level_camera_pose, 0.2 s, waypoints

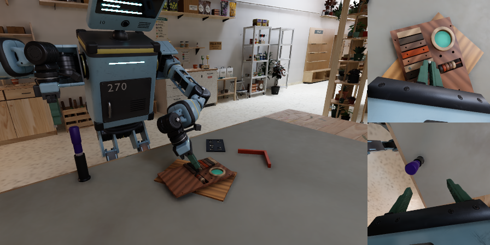R -439 190 675, 0 100 0, 49 0 -87, 85. L 38 426 741, 49 87 0, 0 0 -100, 6. Base. Camera 472, -1 31 95, 100 3 0
R390548419500600500549500413085 L510607435549587500500500400006 B500500500

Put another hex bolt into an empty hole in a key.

L510607435549587500500500400021
